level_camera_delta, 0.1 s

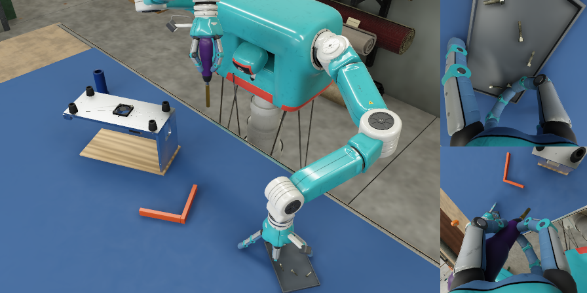R -30 553 932, 2 91 -42, 69 29 67, 24, tips 0 -22 121, 16 0 118, 0 15 118, -20 0 120. L 147 908 615, 0 100 0, -13 0 -99, 0, tips 0 5 110, 90 0 114, 0 -6 110, -89 0 115. Base. Camera 910, 0 66 75, 100 -1 0

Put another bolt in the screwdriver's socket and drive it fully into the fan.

R500499500500500500485t499526483i481489488m495485491r532490476 L501502500500500500501t500495496i494500504m500508494r502500501 B500500500
